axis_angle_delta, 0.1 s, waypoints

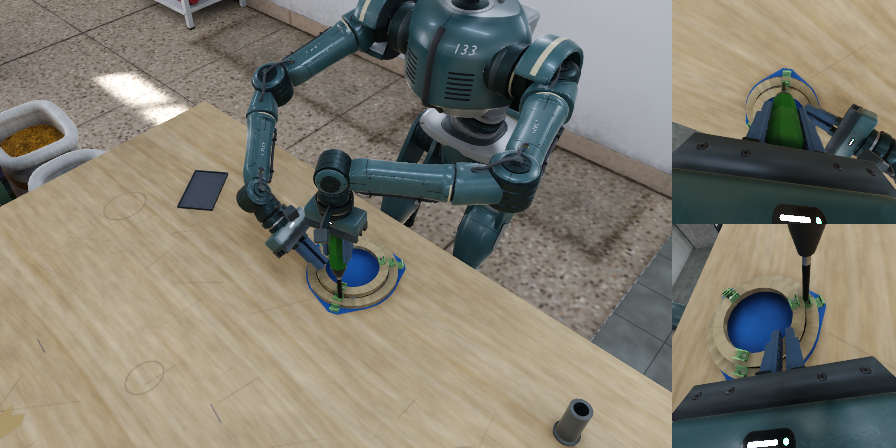R 511 6 809, -20 74 -64, 97 25 0, 7. L 537 90 929, 0 0 -100, 26 -96 -1, 34. Base. Camera 1043 619 1759, -48 -51 -72, -70 71 -3

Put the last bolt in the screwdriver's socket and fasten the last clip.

right position: 0.0 0.0 -0.5; rotation: 0.85 0.53 -0.02 0.7; gripper: 0.8
left position: -0.3 -0.1 0.0; rotation: -1.00 -0.07 0.03 0.2; gripper: 0.0
base: 0.0 0.0 0.0
